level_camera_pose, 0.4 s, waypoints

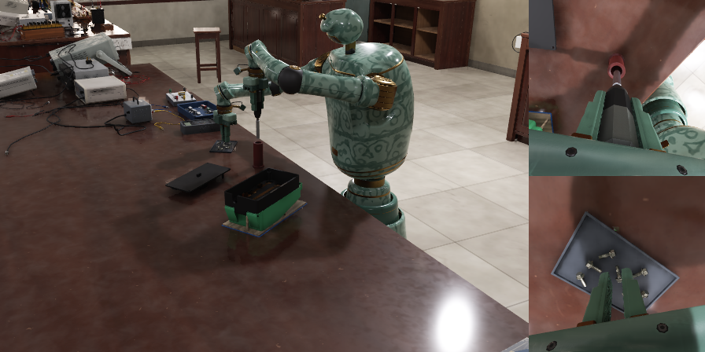R -175 805 2431, 0 100 0, 64 0 -77, 14. L -31 596 2192, 1 100 0, 66 -1 76, 29. Base. Camera 843, 0 37 93, 100 1 0
R456701858500600500564500423014 L492649798501600500566499576029 B500500500

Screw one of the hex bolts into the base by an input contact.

R457707858500600500563500423014 L492649798501600500566499576019
